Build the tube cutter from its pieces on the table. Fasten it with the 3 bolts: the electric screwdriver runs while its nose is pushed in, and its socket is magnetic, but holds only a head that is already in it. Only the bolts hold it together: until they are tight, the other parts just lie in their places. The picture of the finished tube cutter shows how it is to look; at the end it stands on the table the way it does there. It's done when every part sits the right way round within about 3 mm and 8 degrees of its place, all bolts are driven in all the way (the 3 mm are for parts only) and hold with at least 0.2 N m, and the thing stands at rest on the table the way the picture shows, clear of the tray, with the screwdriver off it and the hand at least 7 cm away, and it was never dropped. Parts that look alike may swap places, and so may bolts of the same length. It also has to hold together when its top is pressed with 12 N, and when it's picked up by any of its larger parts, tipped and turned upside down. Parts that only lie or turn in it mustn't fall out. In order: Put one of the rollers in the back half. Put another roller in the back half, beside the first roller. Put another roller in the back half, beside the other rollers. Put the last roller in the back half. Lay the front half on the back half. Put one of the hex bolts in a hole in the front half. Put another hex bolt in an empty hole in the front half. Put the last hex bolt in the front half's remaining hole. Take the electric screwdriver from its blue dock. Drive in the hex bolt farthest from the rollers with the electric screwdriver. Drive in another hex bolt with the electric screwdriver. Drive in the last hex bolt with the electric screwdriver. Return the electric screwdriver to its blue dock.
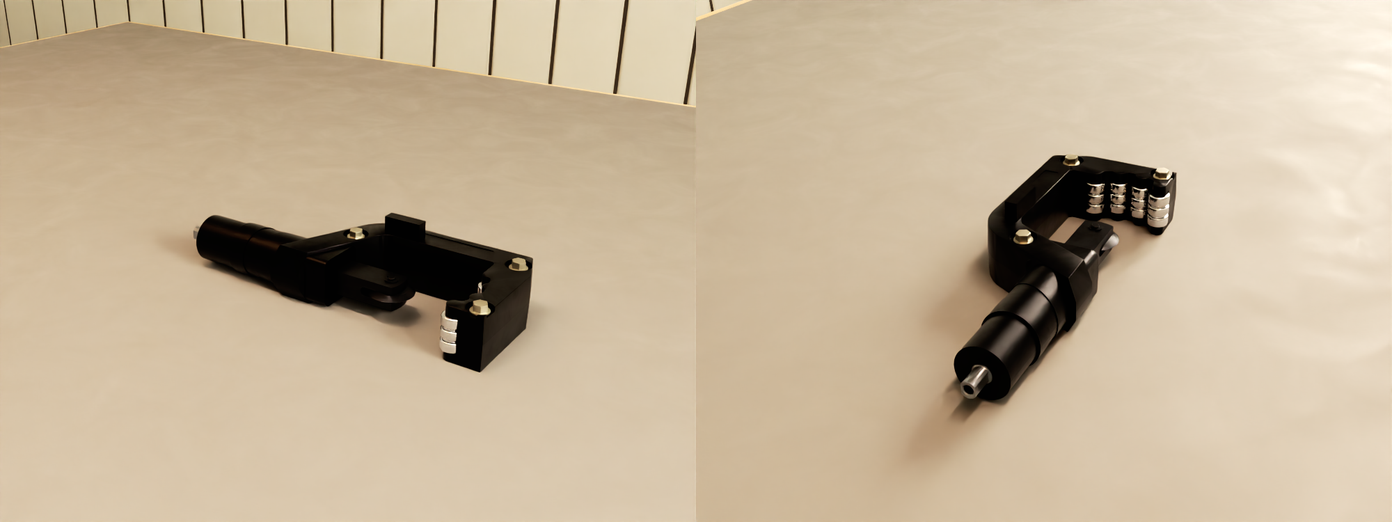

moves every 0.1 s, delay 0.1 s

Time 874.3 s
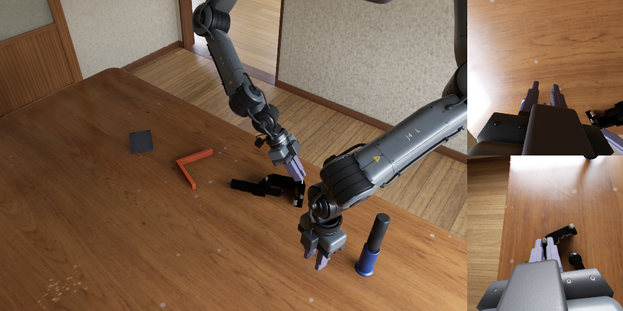C542 R549714463550582472451500413011e480625542 L545700380499600500444499583027e607597401

hold
hold
hold
Re516509512
hold
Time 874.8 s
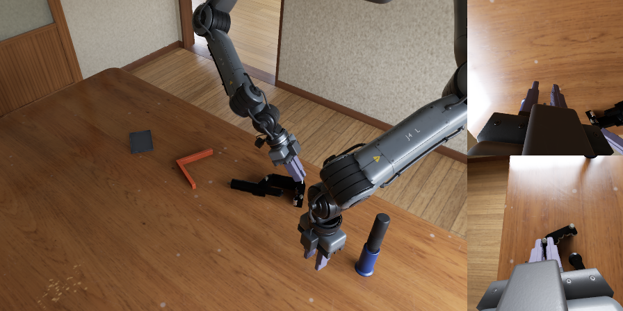C542 R549715463550582472452500412011e483626544 L545700380499600500444499583027e607597401

R500503501
R499504500
R500503500
R500501500501500501500
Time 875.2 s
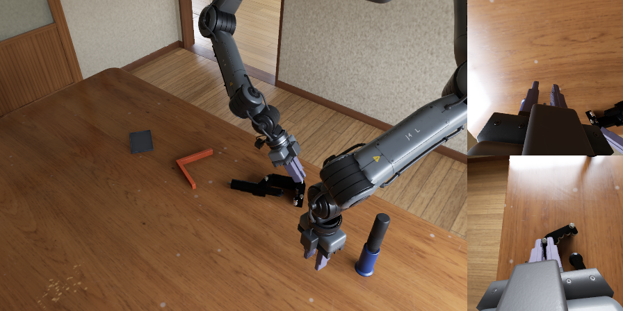C542 R549716463550582472452500413011e484627545 L545700380499600500444499583027e607597401

hold
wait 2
R500500500500500500514
R500500500500500500506
hold
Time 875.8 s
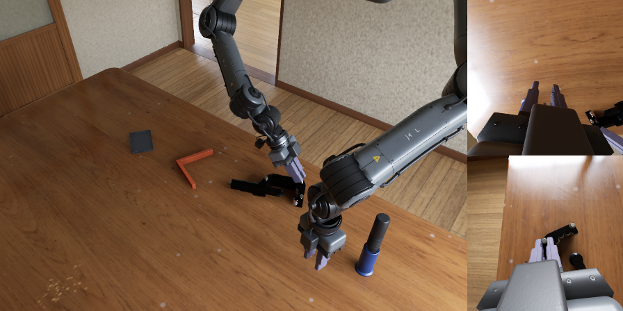C542 R549716463550582473452501413011e485627544 L545700380499600500444499583027e607597401

hold
hold
hold
hold
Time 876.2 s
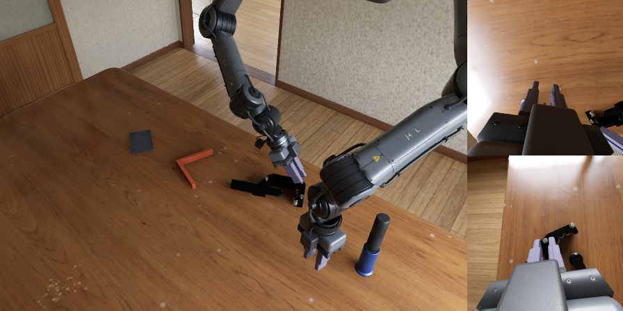C542 R549716463550583473452501413017e485627544 L545700380499600500444499583027e607597401

hold
hold
hold
hold
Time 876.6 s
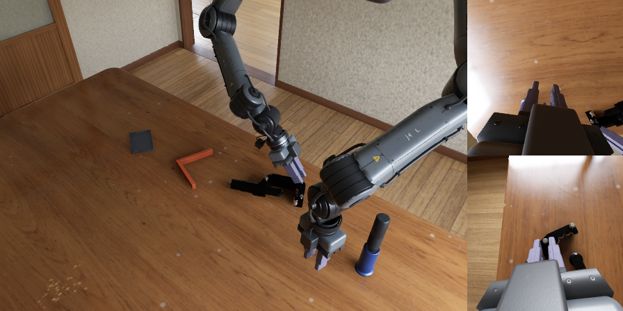C542 R549716463550583473452501413017e485627544 L545700380499600500444499583027e607597401

hold
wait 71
R500499500 L500499500500501500529
R500493500 L502492500500507500500
R500485500 L505484501500515500500
